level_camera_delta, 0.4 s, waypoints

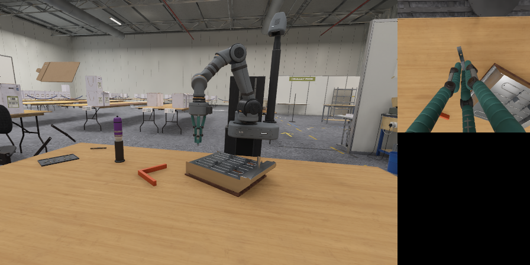R 2 231 966, 0 100 -2, 86 1 51, 10. Base. Camera 1086, 0 19 98, 100 -2 0

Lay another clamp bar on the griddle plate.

R505494492500529499490 B500501500
